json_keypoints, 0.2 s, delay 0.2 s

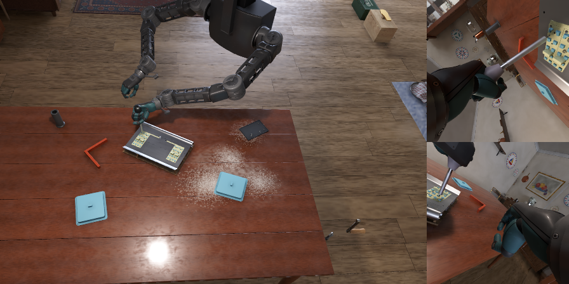R 618 -259 96, 43 0 -90, 90 0 43, 3, tips 18 34 106, 19 60 108, 6 44 74, -10 40 66. L 761 -26 187, 91 42 -6, -41 91 6, 0, tips 36 -63 103, 20 -35 70, 6 -33 70, -9 -31 65. Base. Camera 1345 841 1419, -50 -33 -80, -64 76 8
{"right": {"points": [566.9, -258.7, 204.4, 607.9, -259.0, 91.1, 628.5, -259.0, 100.8], "thumb": [17.7, 33.9, 106.3], "index": [18.5, 59.7, 107.7], "middle": [6.2, 43.6, 74.4], "ring": [-10.3, 39.8, 66.4]}, "left": {"points": [651.9, -75.9, 194.0, 756.7, -16.9, 187.2, 764.9, -35.0, 186.0], "thumb": [35.7, -62.9, 103.0], "index": [19.7, -35.3, 70.2], "middle": [5.6, -33.2, 69.9], "ring": [-9.3, -30.6, 64.6]}, "base": [0.0, 0.0, 0.000]}

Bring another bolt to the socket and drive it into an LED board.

{"right": {"points": [567.2, -258.8, 204.6, 608.2, -259.0, 91.2, 628.8, -259.0, 101.0], "thumb": [17.8, 33.9, 106.0], "index": [18.5, 59.8, 107.6], "middle": [6.1, 43.6, 74.6], "ring": [-10.3, 40.0, 66.0]}, "left": {"points": [653.5, -75.4, 189.3, 758.2, -16.4, 182.4, 766.5, -34.6, 181.3], "thumb": [34.8, -64.3, 101.9], "index": [20.7, -44.5, 56.6], "middle": [5.6, -47.5, 60.4], "ring": [-10.6, -42.6, 51.6]}}
